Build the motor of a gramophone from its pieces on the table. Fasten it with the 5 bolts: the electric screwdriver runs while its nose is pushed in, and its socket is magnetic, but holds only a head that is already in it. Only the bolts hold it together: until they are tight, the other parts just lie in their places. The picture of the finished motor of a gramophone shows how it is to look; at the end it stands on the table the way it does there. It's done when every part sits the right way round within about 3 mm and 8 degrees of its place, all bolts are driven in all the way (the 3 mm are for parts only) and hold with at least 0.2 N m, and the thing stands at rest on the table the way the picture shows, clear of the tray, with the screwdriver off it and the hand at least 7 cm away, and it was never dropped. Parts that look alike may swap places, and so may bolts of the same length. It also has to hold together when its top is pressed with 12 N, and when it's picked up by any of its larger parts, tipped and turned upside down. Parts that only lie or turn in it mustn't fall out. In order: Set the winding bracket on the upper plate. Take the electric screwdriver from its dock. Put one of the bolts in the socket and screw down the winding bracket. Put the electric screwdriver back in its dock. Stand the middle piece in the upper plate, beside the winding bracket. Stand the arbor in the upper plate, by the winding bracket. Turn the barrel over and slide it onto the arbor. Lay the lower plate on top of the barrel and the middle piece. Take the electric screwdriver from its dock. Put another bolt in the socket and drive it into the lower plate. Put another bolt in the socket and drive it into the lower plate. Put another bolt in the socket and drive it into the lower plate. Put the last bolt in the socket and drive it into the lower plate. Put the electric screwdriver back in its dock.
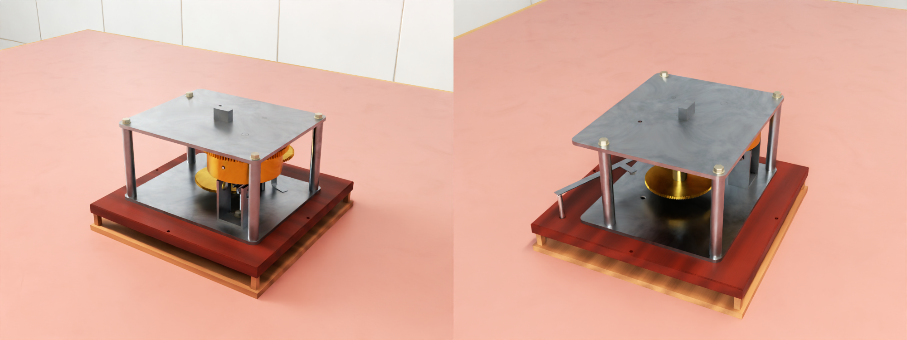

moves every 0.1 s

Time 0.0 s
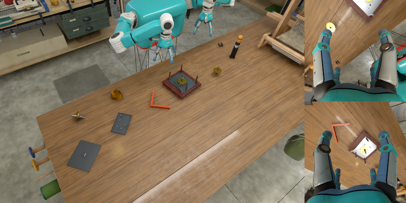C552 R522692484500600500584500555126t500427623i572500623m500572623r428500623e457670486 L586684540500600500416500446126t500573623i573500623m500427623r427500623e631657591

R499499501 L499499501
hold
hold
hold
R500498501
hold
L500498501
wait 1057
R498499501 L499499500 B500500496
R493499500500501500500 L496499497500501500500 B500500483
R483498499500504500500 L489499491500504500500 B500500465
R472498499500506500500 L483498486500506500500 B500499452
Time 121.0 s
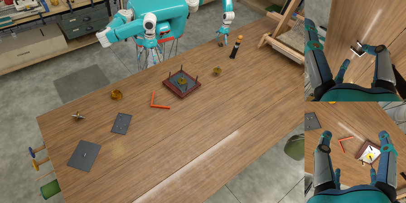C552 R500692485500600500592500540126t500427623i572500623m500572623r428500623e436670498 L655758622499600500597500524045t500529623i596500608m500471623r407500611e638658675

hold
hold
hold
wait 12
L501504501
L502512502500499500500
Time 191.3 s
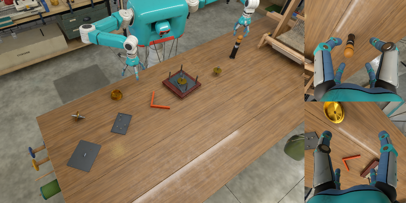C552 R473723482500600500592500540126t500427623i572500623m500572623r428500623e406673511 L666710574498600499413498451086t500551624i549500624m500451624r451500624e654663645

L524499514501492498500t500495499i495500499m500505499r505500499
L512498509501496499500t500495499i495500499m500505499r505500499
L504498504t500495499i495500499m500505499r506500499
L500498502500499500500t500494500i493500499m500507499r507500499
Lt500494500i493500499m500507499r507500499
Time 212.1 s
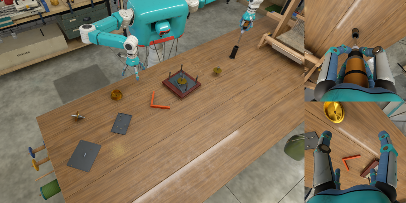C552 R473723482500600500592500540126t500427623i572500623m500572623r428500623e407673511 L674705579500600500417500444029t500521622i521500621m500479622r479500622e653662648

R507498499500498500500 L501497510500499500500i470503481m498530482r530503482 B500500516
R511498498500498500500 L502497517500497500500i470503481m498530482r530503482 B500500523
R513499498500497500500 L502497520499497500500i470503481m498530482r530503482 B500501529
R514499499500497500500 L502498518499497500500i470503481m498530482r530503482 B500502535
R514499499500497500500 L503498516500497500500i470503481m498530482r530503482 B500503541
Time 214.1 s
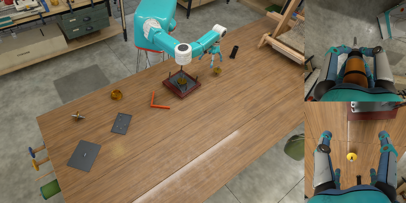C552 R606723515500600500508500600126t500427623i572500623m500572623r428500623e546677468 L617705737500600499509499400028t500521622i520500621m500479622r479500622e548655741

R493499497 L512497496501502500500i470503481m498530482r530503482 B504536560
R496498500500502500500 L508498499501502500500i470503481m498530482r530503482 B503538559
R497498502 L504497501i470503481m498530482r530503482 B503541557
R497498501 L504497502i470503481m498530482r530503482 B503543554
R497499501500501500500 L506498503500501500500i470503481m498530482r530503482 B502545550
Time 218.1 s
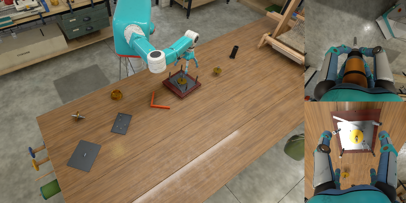C552 R556723494500600500515500599126t500427623i572500623m500572623r428500623e509672446 L582704715500600500503500400028t500520621i520500621m500479622r479500622e507666728

R492498487 L509497486i470502481m498531481r529502482 B496532434
R496498491500501500500 L503498491500501500500i470502481m498531481r529502482 B496529432
R496498492500501500500 L501498491t500480488i470502480m498531480r529502482 B497527429
R495499492 L500497490500501500500i470502480m498531480r529502482 B498524431
R498498495 L498497495i470502480m498531480r529502482 B498521434
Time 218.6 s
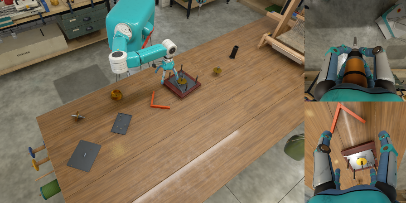C552 R526723474500600500540500592126t500427623i572500623m500572623r428500623e461670443 L609704681500600500476500403028t500520621i520500621m500479622r479500622e545666712

R501498496 L497498497t500480489i470502481m498531481r529502482 B498519435
R501499497 L495498499500499500500i470502481m498531481r529502482 B499517441
R505499499500498500500 L493497505499498499500i470502481m498531481r529502482 B500515448
R509499500500497500500 L492498509499497500500i470502480m498531480r529502482 B501513453
R509498500500497500500 L492497511500497500500i470502480m498531480r529502482 B502512460
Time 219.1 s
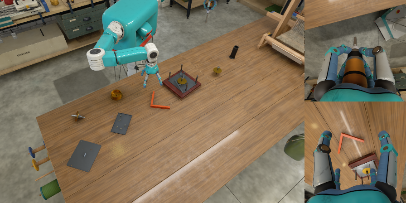C552 R502723465500600500556499583126t500427623i572500623m500572623r428500623e431670449 L621705653500600500459500409028t500520621i520500621m500479622r479500622e566666698

R510498501500497500500 L492497513500497500500i470502480m498531480r529502482 B502510468
R512498502500497500500 L491498515500497500500i470502481m498531480r529502482 B502509477
R515498503500497500500e517502498 L490498519500496500500i470502481m498531480r529502482 B502508488
R517498504499496500500 L489497522500496500500i470502480m498531480r529502482
R515498505499496500500 L489497520500496500500i470502480m498531480r529502482
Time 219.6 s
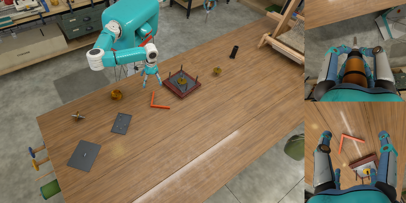C552 R502723464500600500556500583126t500427623i572500623m500572623r428500623e430672451 L620705653500600500459500409028t500520621i520500621m500479622r479500622e566663699

R510499503500497500500 L492497513i470502480m498531480r529502482
R505499501 L496498507500499500500i470502480m498531480r529502482
R502498500 L498497503i470502481m498531480r529502482
R500498501 L498497502i470502481m498531480r529502482
Li470502480m498531480r529502482
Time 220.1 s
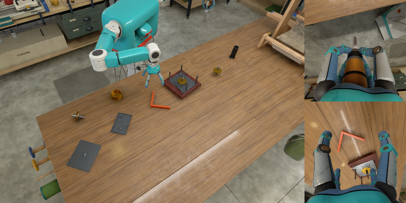C552 R504723465500600500554500584126t500427623i572500623m500572623r428500623e433673451 L619705656500600500461500408028t500520621i520500621m500479622r479500622e562661701

Li470502480m498531480r529502482
Li470502480m498531480r529502482
Li470502481m498531480r529502482 B500500500
Li470502481m498531480r529502482
R498498501 Li470502480m498531480r529502482
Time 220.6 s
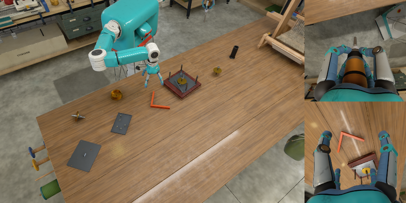C552 R504723465500600500555500584126t500427623i572500623m500572623r428500623e433673451 L618705656500600500461500408028t500520621i520500621m500479622r479500622e562661701

R501499500 L499498501i470502480m498531480r529502482
Li470502480m498531480r529502482
Li470502481m498531480r529502482
Li470502481m498531480r529502482
Li470502481m498531480r529502482
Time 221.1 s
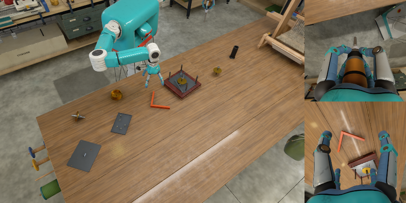C552 R504723465500600500555500584126t500427623i572500623m500572623r428500623e433673451 L618705656500600500461500408028t500520621i520500621m500479622r479500622e562661701

Li470502481m498531480r529502482
Li470502481m498531480r529502482
Li470501481m498531480r529502482
Li470501481m498531480r529502482
Li470501481m498531480r529502482
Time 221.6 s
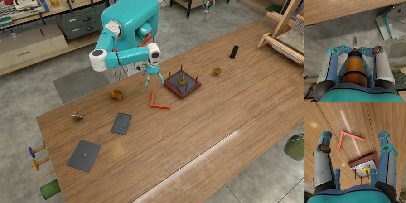C552 R505723465500600500555500584126t500427623i572500623m500572623r428500623e433673451 L619705656500600500461500408028t500520621i520500621m500479622r479500622e562661701

Li470501481m498531480r529502482
Li470501481m498531480r529501482
Li470501481m498531480r529501482
Li470501481m498531480r529501482
Li470501481m498531480r529501482
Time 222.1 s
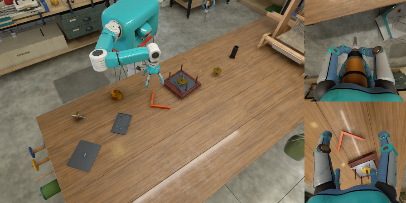C552 R505723465500600500555500584126t500427623i572500623m500572623r428500623e434673451 L618705656500600500461500408028t500520621i520500621m500479622r479500622e562661701

R498498500 L500497500i470501481m498531480r529501482
Li470501481m498531480r529501482
L499497500t500481490i470501481m498531480r529501482
Li470501481m498531480r529501482
Li470501481m498531480r529501482
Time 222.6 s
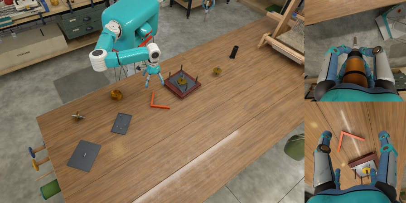C552 R504723465500600500555500584126t500427623i572500623m500572623r428500623e433673451 L619705656500600500461500408028t500520621i520500621m500479622r479500622e562661701

Li470501481m498531480r529501482
Li470501480m498531479r529501482
Li470501480m498531479r529501482
Li470501481m498531480r529501482
Li470501481m498531480r529501482
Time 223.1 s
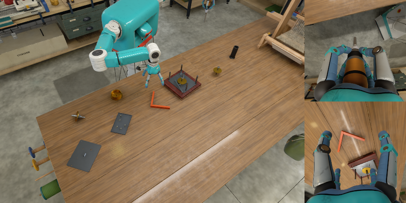C552 R504723465500600500555500584126t500427623i572500623m500572623r428500623e433673451 L618705656500600500461500408028t500521621i520500621m500479622r479500622e562661701

Li470501481m498531480r529501482
Li470501481m498531480r529501482
Li470501481m498531480r529501482
Li470501481m498531480r529501482
Li470501481m498531480r529501482
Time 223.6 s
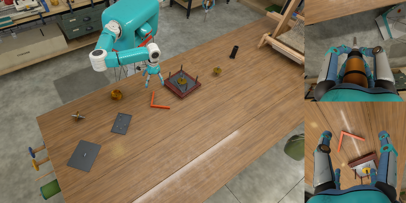C552 R504723465500600500555500584126t500427623i572500623m500572623r428500623e433673451 L618705656500600500461500408028t500521621i520500621m500479622r479500622e562661701

Li470501481m498531480r529501482
Li470501481m498531480r529501482
Li470501481m498531480r529501482
Li470501481m498531480r529501482
Li470501481m498531480r529501482
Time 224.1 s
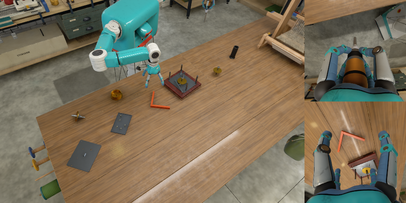C552 R504723465500600500555500584126t500427623i572500623m500572623r428500623e433673451 L618705656500600500461500408028t500521621i520500621m500479622r479500622e562661701

Li470501481m498531480r529501482
Li470501481m498531480r529501482
Li470501481m498531480r529501482
Li470501481m498531480r529501482
Li470501481m498531480r529501482
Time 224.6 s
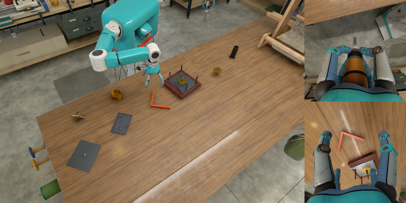C552 R504723465500600500555500584126t500427623i572500623m500572623r428500623e433673451 L618705656500600500461500408028t500521621i520500621m500479622r479500622e562661701

Li470501481m498531480r529501482
Li470501481m498531480r529501482
Li470501481m498531480r529501482
Li470501481m498531480r529501482
Li470501481m498531480r529501482
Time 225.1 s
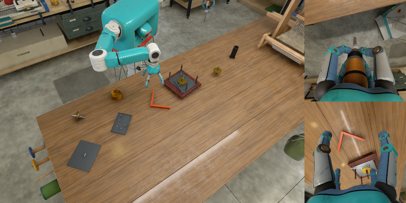C552 R504723465500600500555500584126t500427623i572500623m500572623r428500623e433673451 L618705656500600500461500408028t500521621i520500621m500479622r479500622e562661701

Li470501481m498531480r529501482
Li470501481m498531480r529501482
Li470501481m498531480r529501482
Li470501481m498531480r529501482
R497500499500496500500t500503501i496500501m500496501r504500501 Li470501481m498531480r529501482
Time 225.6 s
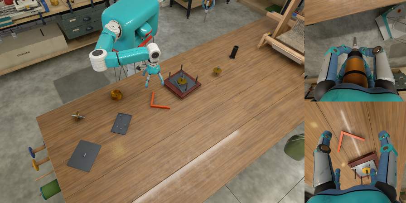C552 R504723465500600500555500584126t500427623i572500623m500572623r428500623e433673451 L618705656500600500461500408028t500521621i520500621m500479622r479500622e562661701

R494502495500489500500t500508503i488500504m500488504r512500504 Li470501481m498531480r529501482
R490504490499480500500t500515504i478500505m500478505r522500505 L499497500i470501481m498531480r529501482
R486505485499472501500t500524504i464500504m500464504r536500504 Li470501481m498531480r529501482
R483507482499466501500t500519502i470500501m500470501r530500501 Li470501481m498531480r529501482
R481509480499463501500t500519499i471500496m500471496r529500496 Li470501481m498531480r529501482
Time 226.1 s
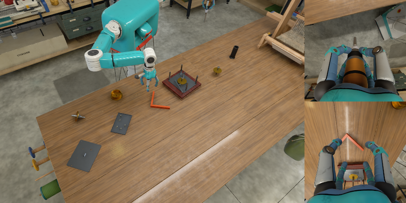C552 R498727457499600499508501600071t500452628i537500628m500537628r463500628e427674451 L619705656500600500461500408028t500521621i520500621m500479622r479500622e562661701

R480510481499462501500t500509497i487500495m500487495r513500495 Li470501481m498531480r529501482
R480511481499462502500t500494496i517500496m500517496r483500496 Li470501481m498531480r529501482
R480511481499461502500t500491497i522500498m500522498r478500498 Li470501481m498531480r529501482
R481510482499461502500t500487498i525500499m500525499r475500499 Li470501481m498531480r529501482
R481509483499462502500t500500499i507500499m500507499r493500499 Li470501481m498531480r529501482
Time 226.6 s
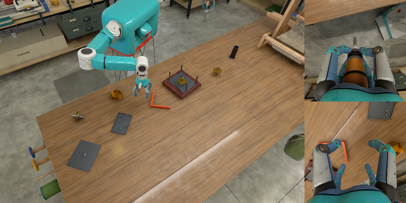C552 R488733448497600496445502583084t500450624i547500624m500547624r453500624e417673453 L618705656500600500461500408028t500521621i520500621m500479622r479500622e562661701

R480509483500462502500t500499499i504500499m500504499r496500499 Li470501481m498531480r529501482
R480509482500462503500t500504499i497500499m500497499r503500499 Li470501481m498531480r529501482
R481509481500462503500t500512499i484500498m500484498r516500498 Li470501481m498531480r529501482
R482510480500461503500t500520498i473500496m500473496r527500496 Li470501481m498531480r529501482
R481510479500461503500t500528494i463500489m500463489r537500489 Li470501481m498531480r529501482
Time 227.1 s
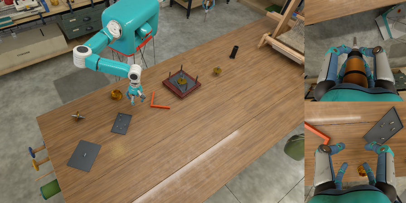C552 R477740436496600493402497518054t500464622i532500621m500532621r468500621e410671456 L618705656500600500461500408028t500521621i520500621m500479622r479500622e562661701

R481510480500462503500t500520495i475500493m500475493r525500493 Li470501481m498531480r529501482
R480509480500462503500t500492502i513500503m500513503r487500503 Li470501481m498531480r529501482
R481509481500462504500t500488504i519500507m500519507r481500507 Li470501481m498531480r529501482
R481509481500462504500t500489504 Li470501481m498531480r529501482
R482509480501461504500t500501501i503500502m500503502r497500502 Li470501481m498531480r529501482
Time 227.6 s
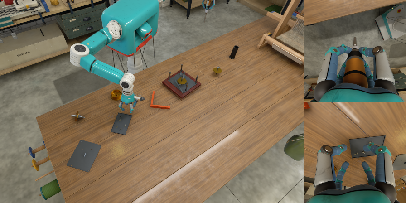C552 R467746426495599491411491455055t500465623i533500623m500533623r467500623e406670458 L618705656500600500461500408028t500521621i520500621m500479622r479500622e562661701

R481509480501461504500 Li470501481m498531480r529501482
R481508481501462504500t500505500i495500500m500495500r505500500 Li470501481m498531480r529501482
R481508480501462505500t500505500i495500500m500495500r505500500 Li470501481m498531480r529501482
R481508480501462505500t500505500i495500500m500495500r505500500 Li470501481m498531480r529501482
R482509481501462505500t500505500i495500500m500495500r505500500e500499500 Li470501481m498531480r529501482
